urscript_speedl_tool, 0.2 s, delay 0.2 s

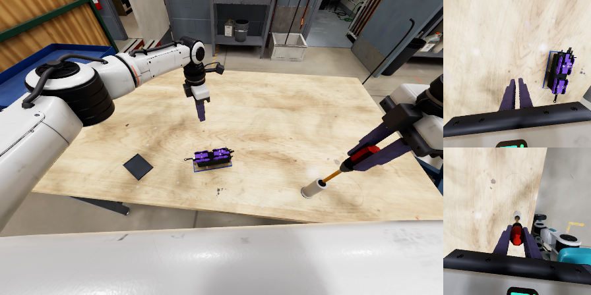R 340 320 180, 0 100 0, -12 0 -99, 30. L -86 454 465, 0 100 0, 41 0 -91, 10. Base. Head -2 56. Camera 591, 0 83 56, 100 0 0

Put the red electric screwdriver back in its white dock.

speedl(in_tool([0.000, 0.004, 0.040, 0.00, 0.00, 0.00]), a=5) # right
rq_move(215) # right
speedl(in_tool([0.000, 0.000, 0.000, 0.00, 0.00, 0.00]), a=5) # left
rq_move(235) # left
set_base([0.000, 0.000, 0.00])
set_head([0.00, 0.00])
